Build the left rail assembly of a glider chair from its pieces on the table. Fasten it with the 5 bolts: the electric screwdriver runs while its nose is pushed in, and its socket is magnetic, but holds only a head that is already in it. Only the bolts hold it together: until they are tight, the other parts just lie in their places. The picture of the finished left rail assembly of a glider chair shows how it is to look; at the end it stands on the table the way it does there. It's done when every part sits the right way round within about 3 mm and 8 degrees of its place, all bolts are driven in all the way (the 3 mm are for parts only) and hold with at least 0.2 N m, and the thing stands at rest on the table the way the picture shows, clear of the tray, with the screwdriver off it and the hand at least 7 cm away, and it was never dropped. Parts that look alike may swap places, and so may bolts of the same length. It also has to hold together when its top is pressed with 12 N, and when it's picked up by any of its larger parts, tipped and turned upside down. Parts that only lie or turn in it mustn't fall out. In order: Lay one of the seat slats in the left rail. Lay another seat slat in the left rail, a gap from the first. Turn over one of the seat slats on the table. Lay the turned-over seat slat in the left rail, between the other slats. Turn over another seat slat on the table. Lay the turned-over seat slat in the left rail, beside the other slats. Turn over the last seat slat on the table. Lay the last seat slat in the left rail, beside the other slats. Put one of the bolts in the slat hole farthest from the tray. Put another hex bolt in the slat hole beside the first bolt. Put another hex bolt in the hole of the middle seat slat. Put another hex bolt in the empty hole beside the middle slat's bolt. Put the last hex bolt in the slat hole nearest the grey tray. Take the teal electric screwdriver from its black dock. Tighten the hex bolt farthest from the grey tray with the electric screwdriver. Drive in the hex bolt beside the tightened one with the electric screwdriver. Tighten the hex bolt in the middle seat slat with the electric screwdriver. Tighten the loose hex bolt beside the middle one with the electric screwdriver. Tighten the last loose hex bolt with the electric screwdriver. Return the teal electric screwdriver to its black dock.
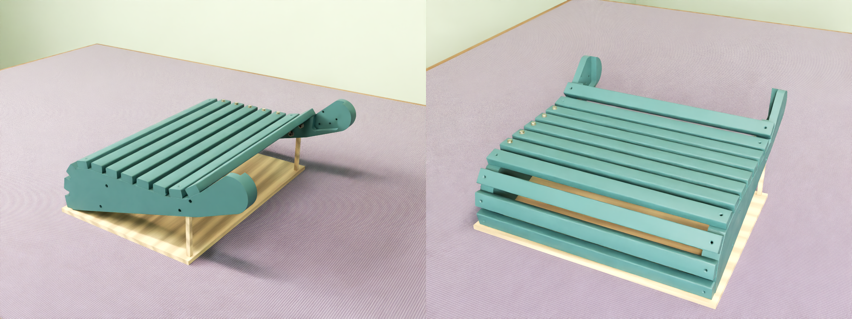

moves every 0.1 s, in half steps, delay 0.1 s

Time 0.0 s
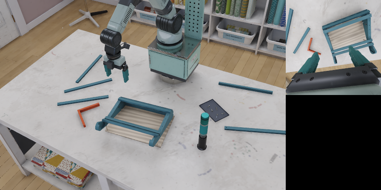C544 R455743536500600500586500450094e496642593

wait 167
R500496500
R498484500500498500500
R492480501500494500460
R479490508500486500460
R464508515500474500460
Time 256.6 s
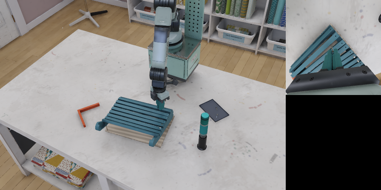C544 R504786522501600500547499412007e517658564

R451506478500566500500
R452506480500566502500
R452506480500566502500
R454506480500562500500
R452506480498562500500
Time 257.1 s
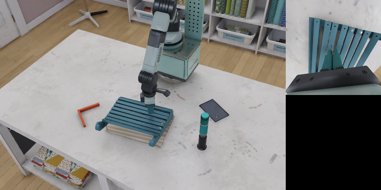C544 R491788516500600500490500401007e516664559

R458508481498554500500
R469512487500540500500
R481518493500526500500
R491522497
R500514498
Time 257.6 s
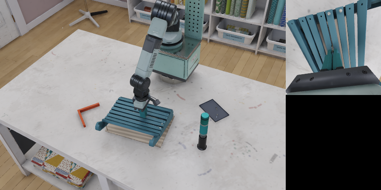C544 R484791513500600499459500409007e515668556

R500506498500500500500
hold
R500500500
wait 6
R500504502
R500506502
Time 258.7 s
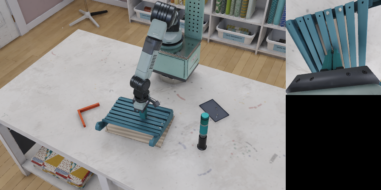C544 R484792513500600499459500409007e514669555

R500508502
R500506500
R500506500
R500504500500500500507
hold
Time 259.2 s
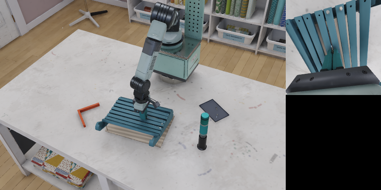C544 R484794513500600499459500409007e514671554

hold
hold
hold
hold
hold
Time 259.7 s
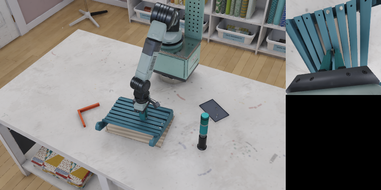C544 R484794513500600499459500409014e514671554

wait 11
R502500500
R504498497
R504498497
R504500497
hold
R502500500500500500487
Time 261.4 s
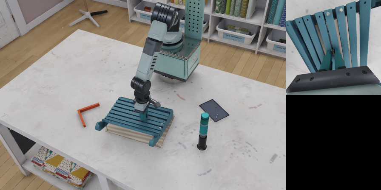C544 R485794513500600499459500409014e514671554

hold
hold
hold
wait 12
R500494500
R500486500
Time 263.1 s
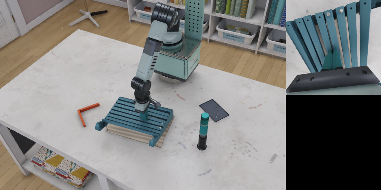C544 R485794513500600499459500409005e515670554

R500472500
R502462500
R515468495
R533480490
R558492484
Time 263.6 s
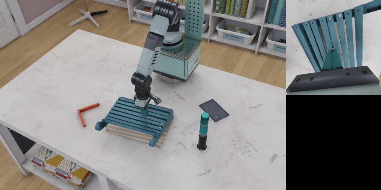C544 R488786512500600499459500409005e518666557

R577496478
R582498479
R572500481
R549506487
R527510491
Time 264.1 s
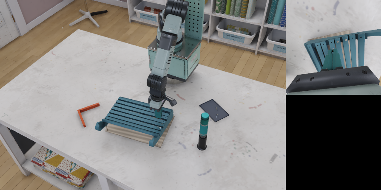C544 R506786507500600500459500409005e530666557

R509508496
hold
hold
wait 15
R500502500502500500500
R502504500504500499500
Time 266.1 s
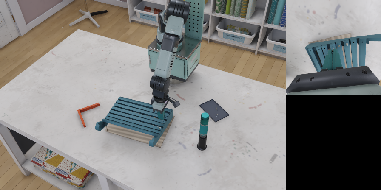C544 R507787507500600499459500409005e530667556

R504506499506500497500
R504508497506500497500
R502508498
R502506500
R500504500
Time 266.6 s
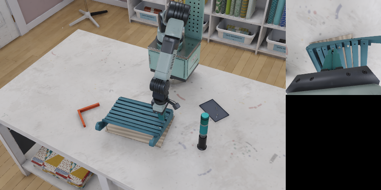C544 R508789506502600503459504409005e530670554

R500504500
R500506500
R500506500
R500506502
R500506502
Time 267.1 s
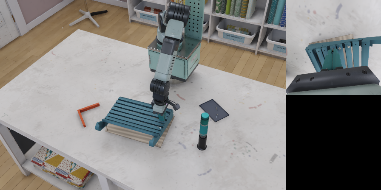C544 R508790506502600503459504409005e530670554

R501506504
R501504504
R501504504
R500504502
R500504502
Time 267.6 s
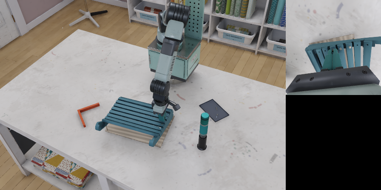C544 R508792507502600503459504409005e530671553

R500504500
hold
hold
R500500500
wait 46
R500500500500500500515
R500500500500500500506
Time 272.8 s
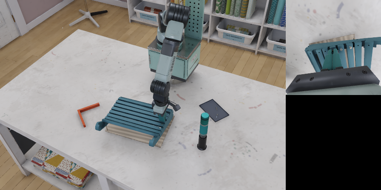C544 R508792507502600503459504409005e530671553

hold
hold
hold
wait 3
R500498500
R500486500
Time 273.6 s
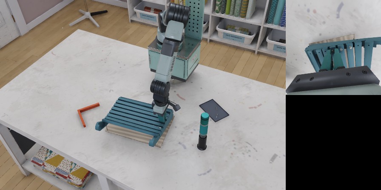C544 R508792507502600503459504409011e530671553

R500476500500498500505
R507476503500490500500
R513486506500478500500
R522494508500462500500
R528498511500446500497
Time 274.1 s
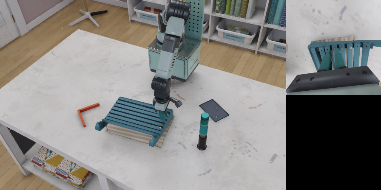C544 R511788508501600503473503404016e530667556

R537502516500436500500
R537502516500434500500
R539500515500434500500
R537500514500434500500
R539502515500434500500
